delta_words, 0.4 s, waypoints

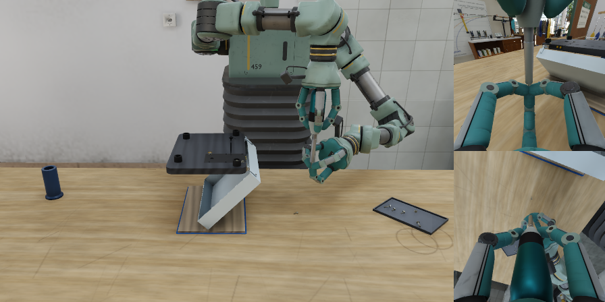R 214 281 871, -1 100 -7, 23 7 97, 22, tips 0 -19 146, 20 12 147, -13 9 146. L 203 390 864, -73 7 -68, -62 -48 62, 0, tips 0 7 132, 6 -5 132, -7 -4 132. Base. Camera 515, 0 37 93, 100 1 0

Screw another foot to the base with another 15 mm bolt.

R right 1 down 1 away 1 tipnear 4 cw 49 tipright 2 close 15t500526484i468479477m529483476 L right 1 away 1t500497498i496503496m504502497 B500499500
